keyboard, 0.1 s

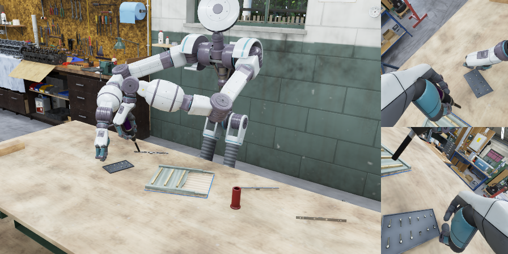R -453 795 1699, 0 100 0, -8 0 -100, 0, tips 24 44 133, 27 73 135, 9 55 93. L -289 604 1615, 34 89 30, 65 -45 61, 23, tips 22 -31 153, 34 -75 154, 7 -75 155. Base. Camera 1608, 1 33 94, 100 -3 0

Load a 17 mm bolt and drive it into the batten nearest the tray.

L> x15 index 0 1 -1
